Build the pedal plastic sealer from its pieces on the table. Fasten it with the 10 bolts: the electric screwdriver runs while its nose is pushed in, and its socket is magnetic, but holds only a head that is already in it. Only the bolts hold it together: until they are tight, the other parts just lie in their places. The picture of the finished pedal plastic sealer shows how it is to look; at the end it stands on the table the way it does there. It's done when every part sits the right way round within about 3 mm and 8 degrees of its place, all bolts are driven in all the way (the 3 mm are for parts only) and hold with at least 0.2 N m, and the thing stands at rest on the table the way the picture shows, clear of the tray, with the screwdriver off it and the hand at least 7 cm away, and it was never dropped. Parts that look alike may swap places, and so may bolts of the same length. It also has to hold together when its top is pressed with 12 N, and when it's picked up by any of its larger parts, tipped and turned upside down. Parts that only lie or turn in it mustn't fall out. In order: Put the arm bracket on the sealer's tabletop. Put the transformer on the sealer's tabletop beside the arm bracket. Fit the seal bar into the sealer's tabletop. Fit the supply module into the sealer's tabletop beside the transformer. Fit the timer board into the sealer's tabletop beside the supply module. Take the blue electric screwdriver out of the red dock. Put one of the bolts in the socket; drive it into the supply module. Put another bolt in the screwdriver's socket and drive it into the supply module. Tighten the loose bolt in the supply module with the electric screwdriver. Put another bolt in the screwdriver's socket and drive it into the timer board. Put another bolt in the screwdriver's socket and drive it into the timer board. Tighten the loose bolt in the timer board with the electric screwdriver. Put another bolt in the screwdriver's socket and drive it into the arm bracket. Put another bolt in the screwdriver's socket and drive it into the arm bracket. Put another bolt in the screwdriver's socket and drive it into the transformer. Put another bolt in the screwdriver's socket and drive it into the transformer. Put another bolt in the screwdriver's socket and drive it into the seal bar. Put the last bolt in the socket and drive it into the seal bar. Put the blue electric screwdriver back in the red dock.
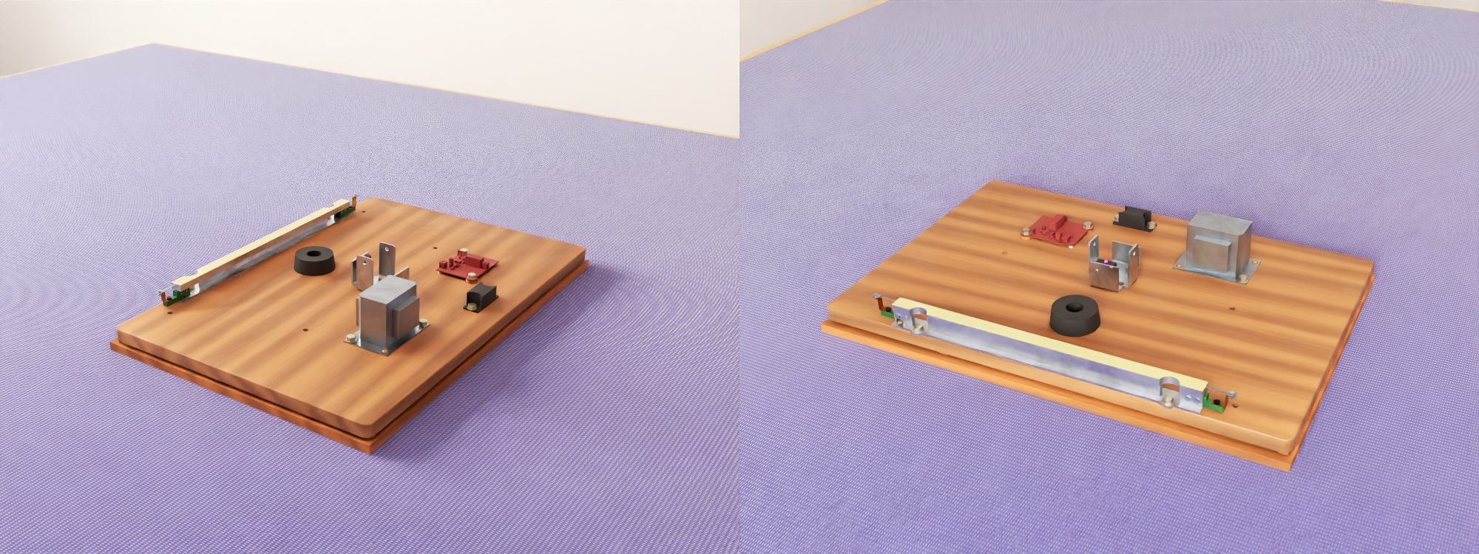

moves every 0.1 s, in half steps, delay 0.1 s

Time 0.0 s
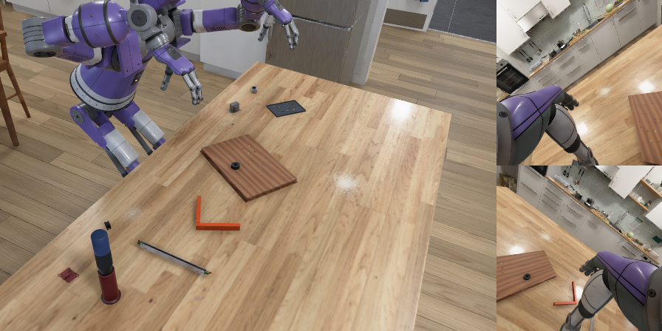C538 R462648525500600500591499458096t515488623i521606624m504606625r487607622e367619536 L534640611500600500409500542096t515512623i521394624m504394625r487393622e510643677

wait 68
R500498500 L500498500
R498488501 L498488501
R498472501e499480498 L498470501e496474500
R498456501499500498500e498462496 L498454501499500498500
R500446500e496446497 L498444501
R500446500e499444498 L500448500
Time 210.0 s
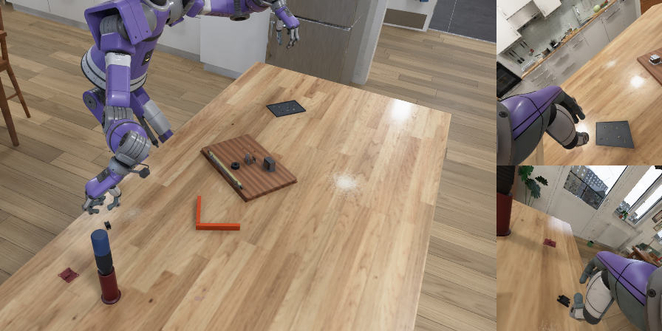C538 R411722476495600497415495448011t517529606i518566607m506543574r490540566e405696557 L549666675500600500418500557024t515473624i524434626m506433625r490460566e500658745

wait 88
R500506500
R502514499
R503526501498500501500
R503536501
R501542502
R501542502
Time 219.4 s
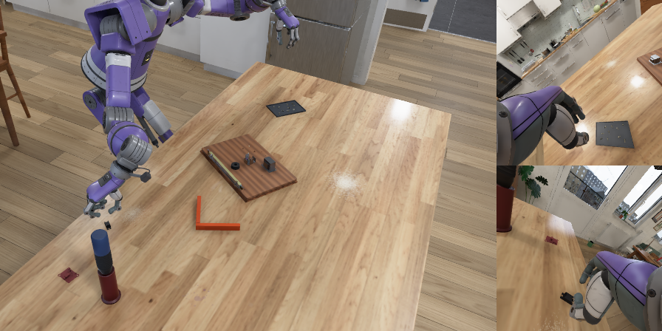C538 R411728476495600496415494448011t517529606i518566607m506543574r490540566e405698559 L549666675500600500418500557024t515473624i524434626m506433625r490460566e500658745

R502534499
R502526499
R500518500
R500512500
hold
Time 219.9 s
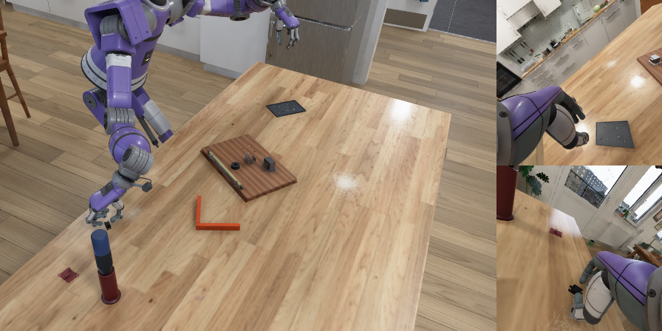C538 R412735476495600496415494448011t517529606i518566607m506543574r490540566e406699560 L549666675500600500418500557024t515473624i524434626m506433625r490460566e500658745

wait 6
Rt501502500i500498500
Rt500505500i500495500
hold
Ri500495500
Ri500495500
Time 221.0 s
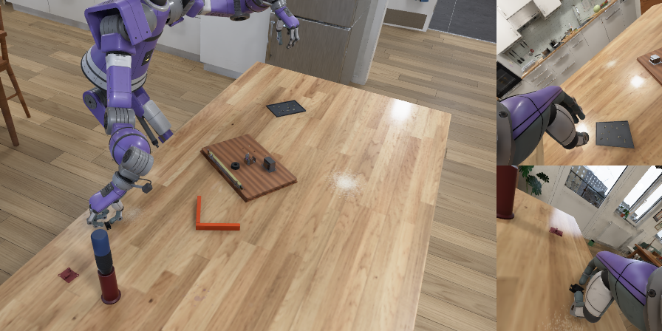C538 R412735476495600496415494448004t517533606i518562608m506543574r490540566e406699560 L549666675500600500418500557024t515473624i524434626m506433625r490460566e500658745

Rt500501500
Rt500502500i500495500
Rt500503500i500501500
Rt500500499i500498499
Rt501502497i501496497m500500497r500500497
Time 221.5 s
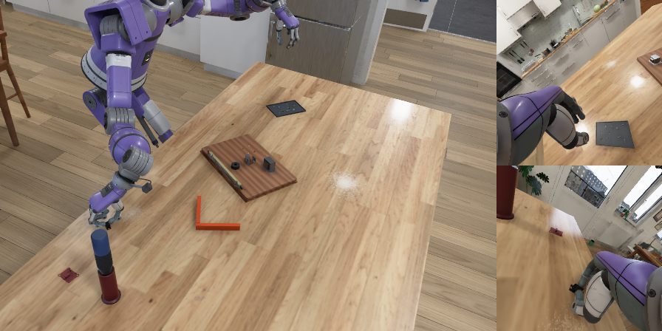C538 R412735476495600496415494448001t517535607i518558608m507543574r490540566e406699560 L549666675500600500418500557024t515473624i524434626m506433625r490460566e500658745

Rt501502498
Rt501503498i501496498m500500497r500500497
Rt500504498i501495498m500500497r500500497
Rm500500497r500500497
Rm500500497r500500497
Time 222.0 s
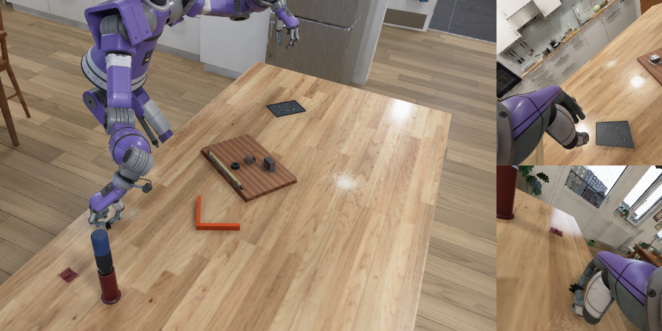C538 R412735476495600496415494448001t518534606i519557608m507543570r490540562e406699560 L549666675500600500418500557024t515473624i524434626m506433625r490460566e500658745

Rm500500497r500501497
Rm500500497
Rm500500497r500501497
Rm500500497r500501498
Rm500501498
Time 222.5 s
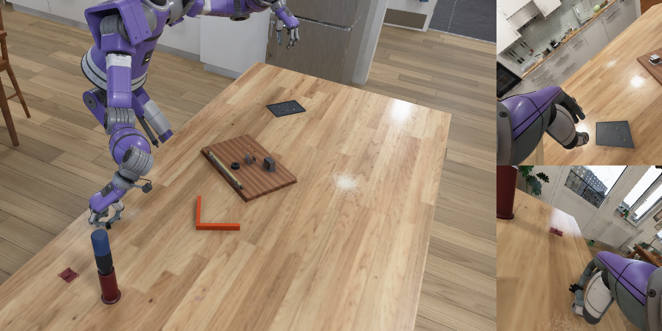C538 R412735476495600496415494448001t518534606i519557608m507543565r490542557e406699560 L549666675500600500418500557024t515473624i524434626m506433625r490460566e500658745

Rr500501499
Rm500501499
Rm500501499
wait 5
R500498500
R500494500
R503482501
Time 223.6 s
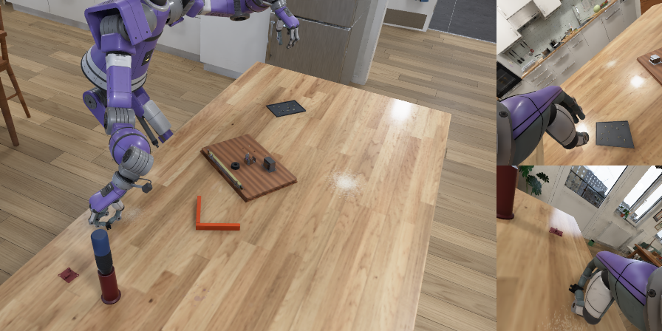C538 R412735476495600496415494448002t518534606i519557608m507545563r490543556e406699560 L549666675500600500418500557024t515473624i524434626m506433625r490460566e500658745

R506468504
R513452509
R519440515500498500500
R527440522500492500500
R538444530501482502500
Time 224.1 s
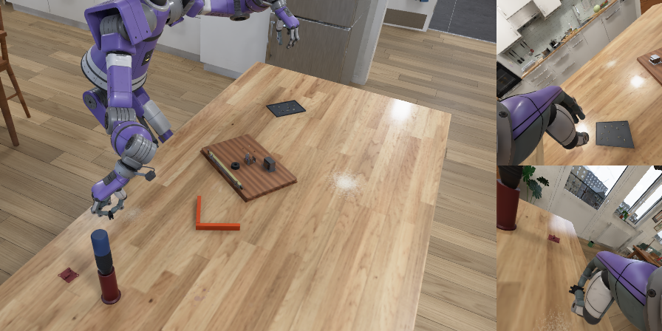C538 R416722479495600495416494447002t517534606i519557608m507545563r490543556e407698559 L549666675500600500418500557024t515473624i524434626m506433625r490460566e500658745

R550460540503470501500
R558474547502458499500
R565488552500448500500
R568498553500446500500
R570502554502442499500
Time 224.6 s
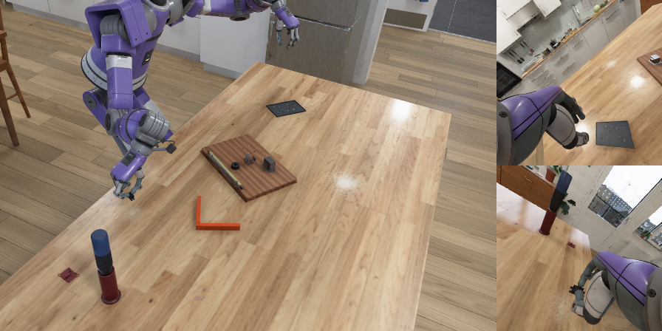C538 R431716491496600494442493419002t517534606i519557608m507545563r490543556e405704566 L549666675500600500418500557024t515473624i524434626m506433625r490460566e500658745

R570502554502442499500e480518526
R568502555500442500500
R569502557500442500500
R569502557502442499500
R570500558502442499500
